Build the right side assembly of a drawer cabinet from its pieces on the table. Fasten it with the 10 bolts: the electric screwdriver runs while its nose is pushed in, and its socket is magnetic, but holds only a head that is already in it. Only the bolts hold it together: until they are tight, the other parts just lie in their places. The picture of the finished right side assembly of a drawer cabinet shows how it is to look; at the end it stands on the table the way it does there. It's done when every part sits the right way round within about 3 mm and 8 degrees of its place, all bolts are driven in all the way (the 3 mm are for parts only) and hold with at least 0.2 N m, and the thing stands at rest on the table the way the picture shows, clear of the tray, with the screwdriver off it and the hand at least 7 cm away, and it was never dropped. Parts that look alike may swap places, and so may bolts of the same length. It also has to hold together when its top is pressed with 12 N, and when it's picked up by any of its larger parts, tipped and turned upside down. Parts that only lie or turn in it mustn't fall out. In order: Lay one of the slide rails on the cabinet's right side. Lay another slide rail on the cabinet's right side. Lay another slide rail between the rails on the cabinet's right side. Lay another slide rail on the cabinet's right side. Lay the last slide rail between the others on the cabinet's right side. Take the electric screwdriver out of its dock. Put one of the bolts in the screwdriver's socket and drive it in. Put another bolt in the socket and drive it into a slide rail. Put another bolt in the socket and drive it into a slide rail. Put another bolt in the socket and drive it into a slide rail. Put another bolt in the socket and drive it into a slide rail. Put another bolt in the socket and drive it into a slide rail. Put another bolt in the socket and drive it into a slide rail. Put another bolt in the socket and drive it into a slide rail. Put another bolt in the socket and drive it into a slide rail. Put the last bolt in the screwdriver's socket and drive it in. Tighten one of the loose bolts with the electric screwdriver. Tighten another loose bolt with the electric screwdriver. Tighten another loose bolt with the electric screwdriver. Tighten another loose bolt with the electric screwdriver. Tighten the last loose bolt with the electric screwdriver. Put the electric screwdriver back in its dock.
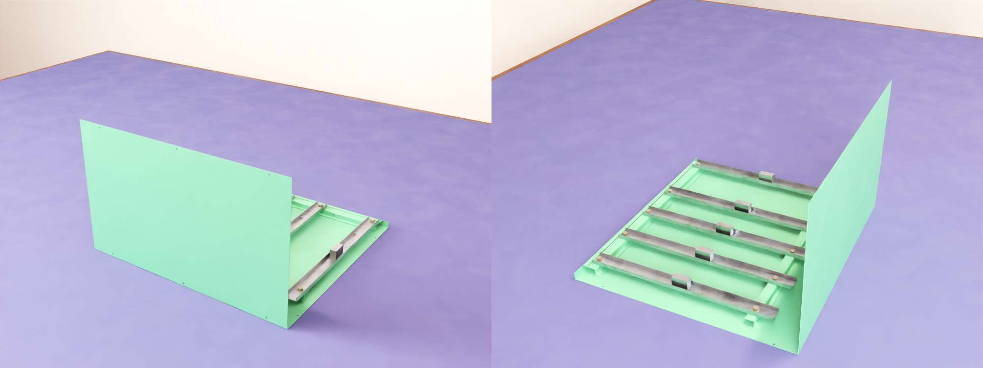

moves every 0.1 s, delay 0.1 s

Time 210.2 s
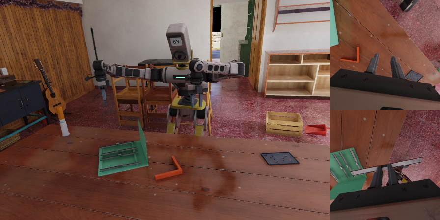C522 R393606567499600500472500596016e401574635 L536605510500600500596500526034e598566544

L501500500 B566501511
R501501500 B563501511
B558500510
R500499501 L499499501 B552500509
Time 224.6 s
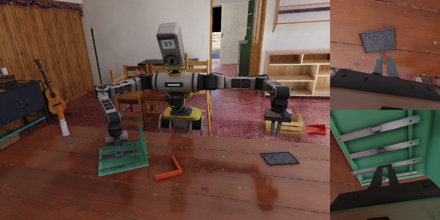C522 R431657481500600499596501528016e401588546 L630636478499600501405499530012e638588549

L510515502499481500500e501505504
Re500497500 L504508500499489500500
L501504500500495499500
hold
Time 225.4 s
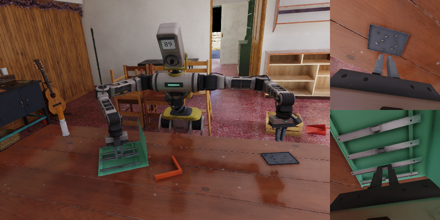C522 R431658481500600499596501528016e402588546 L636643479500600500400500499012e639589551

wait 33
R500502500
R500504499
R500505499
R500504499
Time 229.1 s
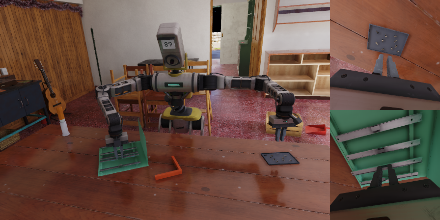C522 R431659481500600499596501528016e402589546 L636643479500600500400500499012e639589551

R500503499
R501503499
R501503499
R500503499
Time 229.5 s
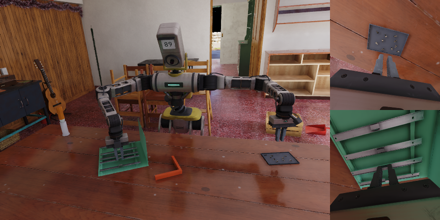C522 R431660481500600499596501528016e402589545 L636643479500600500400500499012e639589551

R500503499
R500503499
R500503499
R500503500
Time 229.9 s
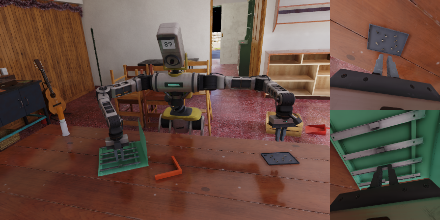C522 R431662480500600499596501528016e403590545 L636643479500600500400500499012e639589551

R500503500
R500504499
R500504499
R500500500
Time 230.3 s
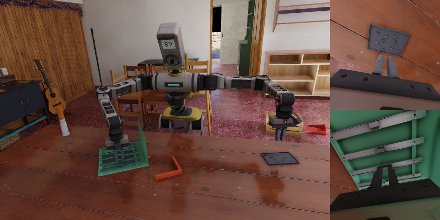C522 R431662480500600499596500528016e403590545 L636643479500600500400500499012e639589551

hold
hold
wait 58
R500500500500500500515
R500500500500500500511 L501501498500497500500
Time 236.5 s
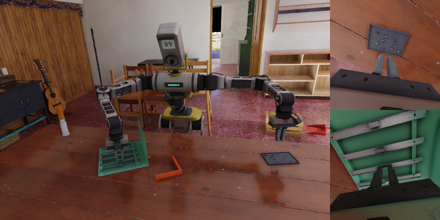C522 R431662480500600499596501528016e403590545 L636643479500600500400500499012e639589551

R500499500 L502504496500494500497
R500494500 L504513494500489500506
R500489500500500500508 L505521493500485500500
R498487501500499500500 L505527493500484500500
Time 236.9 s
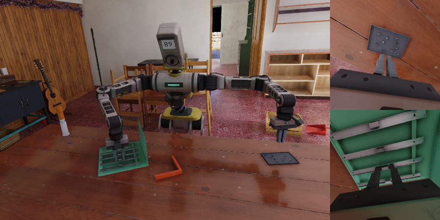C522 R431661480500600499596501528027e403590545 L636646477500600500401500489008e638588549

R495486504501497500507 L505529494500485500500
R488482510502493500500 L503527496500488500500
R480477517502491501507 L502523498500493500500
R472476523502490501500 L501515499499497500500
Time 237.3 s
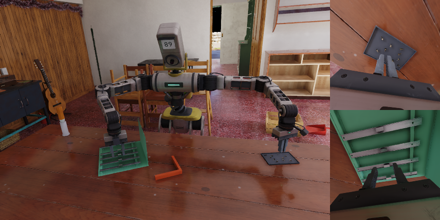C522 R427653483499600501594500535050e399586550 L638659475499600501406500467008e637588544

R467477527502489501508 L500508500
R463478529503489501500
R461479531503489501500 L500501500
R461481531503489501500 L500501500
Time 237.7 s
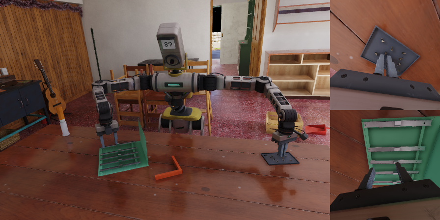C522 R413643495497600503587501549058e391582563 L638662475499600500406499465008e637588544

R461482531502490501500
R461483532502490502500 L500500500
R461483532502489502500
R460485532503489502500
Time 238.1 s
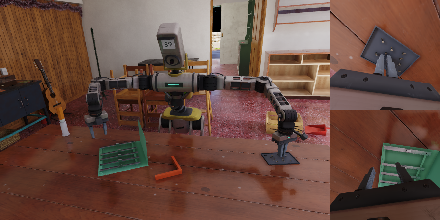C522 R396636509494600506578501562058e386581579 L638662475499600500406499466008e637588544

R460485531503489502500
R460486531502489502500
R460486531502489502500
R459486531502489502500
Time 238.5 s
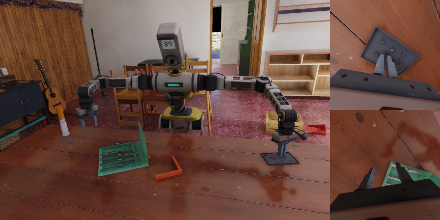C522 R379629523491599507567501575058e384582592 L638662475499600500406499466008e637588544

R459486531502489502500
R459487531502490502500
R459487531502490502500
R459487531501489502500
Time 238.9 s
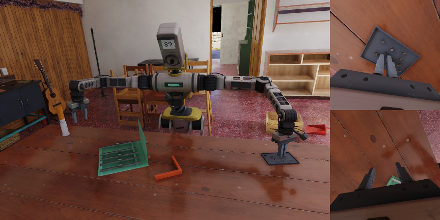C522 R363624535487599508556500583058e384583599 L638662475499600500406499466008e637588544

R459488531501489503500
R460488531501489503500
R460487531501489503500
R460487531501489503500
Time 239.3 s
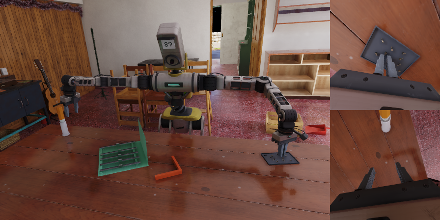C522 R343618550482598507540501592058e385585608 L638662475499600500406499466008e637588544

R460488531501489503500
R460489531501489503500
R461490529501489503500
R466492525501489503500
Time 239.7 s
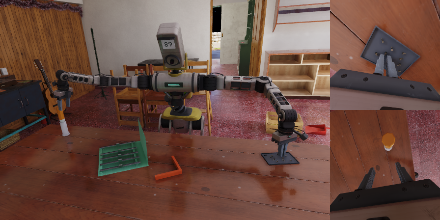C522 R326613564478597505524501597058e385585609 L638662475499600500406499466008e637588544

R473494519501490503500
R482496512501492502500
R489498506501495502500
R494499503
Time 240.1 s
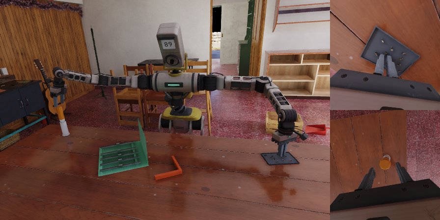C522 R316611571475597503512500599058e385584608 L638662475499600500406499466008e637588544

hold
hold
hold
R500500500
hold
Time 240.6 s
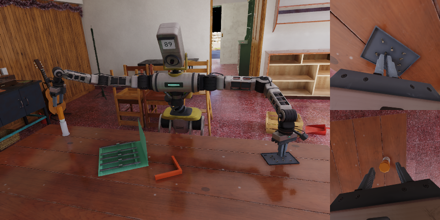C522 R315610572474596503511499599058e385584607 L638662475499600500406499466008e637588544

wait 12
R499502500500499500500
R499507499500497500500
R498511499500496500500
R497513499499495500500
R497514499499495500500
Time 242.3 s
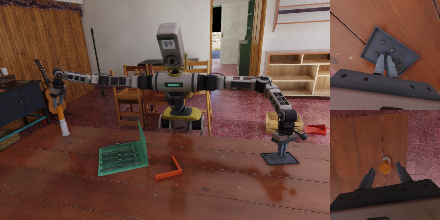C522 R314613572473596502506499600058e385584609 L638662475499600500406499466008e637588544

R498518499500495500500
R499522499500495500500
R499526500500495500500
R499527500500495500500
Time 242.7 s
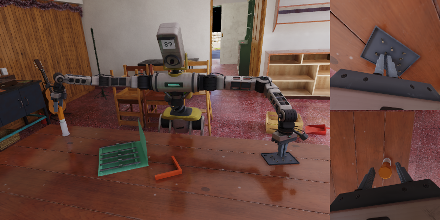C522 R313621571473596500499500600058e385586610 L638662475499600500406499466008e637588544

R500524499500495500500
R500520500500496500500
R500513500500497500500
R500507499
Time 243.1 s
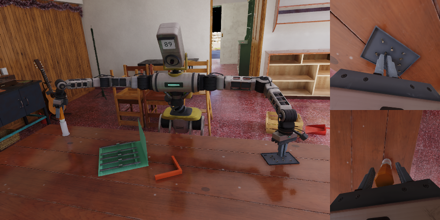C522 R313631571473596499492499600058e386587613 L638662475499600500406499466008e637588544

R501503500
hold
hold
R500500500500500500460
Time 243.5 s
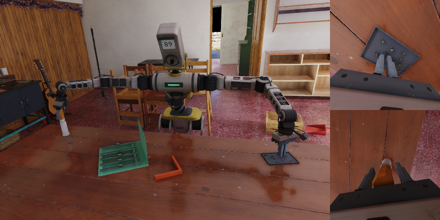C522 R313633571473596498491499600058e386587614 L638662475499600500406499466008e637588544

R500500500500500500460
R500500500500500500460
R500500500500500500490
R500500500500500500490
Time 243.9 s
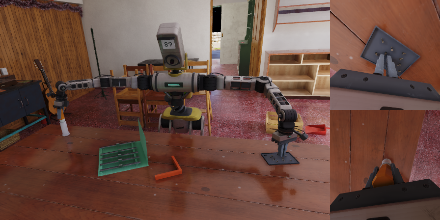C522 R313633571473596498491500600032e386587614 L638662475499600500406499466008e637588544

R500500500500500500490
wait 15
R500499500
R500495500
R500487500
R500475500
R500465499
R500459499
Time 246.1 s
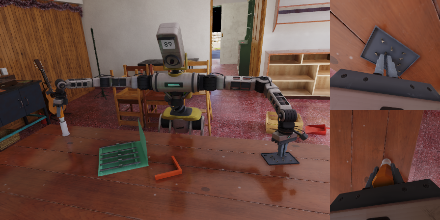C522 R313628571474596498491500600032e386586613 L638662475499600500406499466008e637588544

R500458500
R500463500
R500471500
R500481500
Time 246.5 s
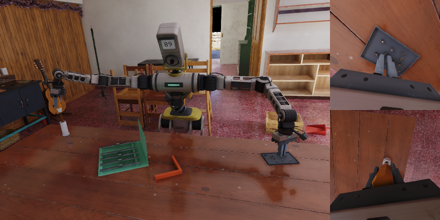C522 R313611571474596498491500600032e385584607 L638662475499600500406499466008e637588544

R500489500
R500495500
hold
hold
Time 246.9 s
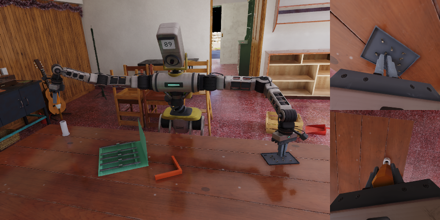C522 R313606571474596498491500600032e384582605 L638662475499600500406499466008e637588544

hold
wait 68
L500503500
L500505500
L501505501
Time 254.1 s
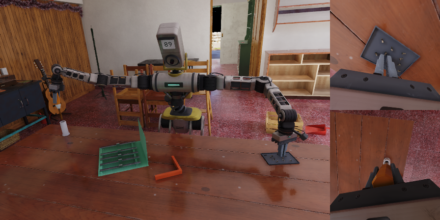C522 R313606571474596498491500600032e384582605 L638663475499600500406499466008e637588544

L501503501
L500503500
L500504500
L500505500
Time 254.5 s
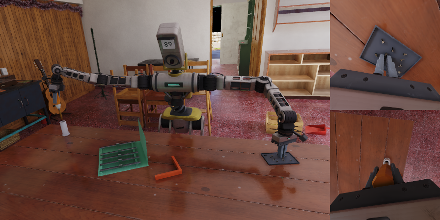C522 R313606571474596498491500600032e384582605 L638665475499600500406499466008e637588544

R501498500 L500504501
L500504501
L500501500
hold
hold
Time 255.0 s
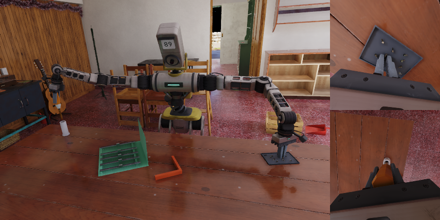C522 R313606571474596498491500600032e384582605 L639665475499600500406500466008e637588543

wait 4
L500501500500500500492
hold
hold
hold
